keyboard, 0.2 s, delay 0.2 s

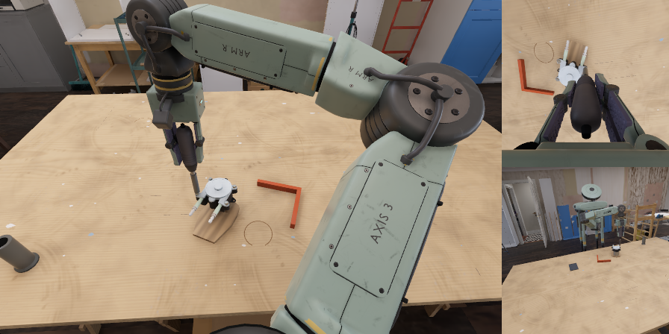R -131 335 400, 0 100 -1, -100 0 10, 31. Base. Camera 556, 0 68 73, 100 0 0

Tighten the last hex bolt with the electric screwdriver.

> f3 x16
